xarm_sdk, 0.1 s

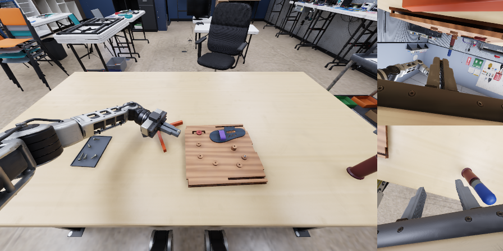R 340 -483 1005, 1 0 -100, 50 -86 0, 56. L 453 46 846, -38 -91 -18, 92 -39 0, 4. Base. Head 0 47. Camera 120 0 1242, 68 0 -73, 0 -100 0
right.set_servo_cartesian([339.7, -482.9, 1004.6, 180.0, -0.3, 30.2])
right.set_gripper_position(433)
left.set_servo_cartesian([452.7, 45.8, 845.5, -179.9, 79.4, 67.2])
left.set_gripper_position(30)
base.move(0.0, 0.0, 0.0)
head.move(0.0, 46.9)

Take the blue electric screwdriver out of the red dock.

right.set_servo_cartesian([335.7, -536.8, 1009.6, 179.9, -0.2, 30.3])
left.set_servo_cartesian([452.7, 46.0, 845.5, -179.8, 79.4, 67.2])
left.set_gripper_position(0)
base.move(-0.2, 0.0, 0.0)
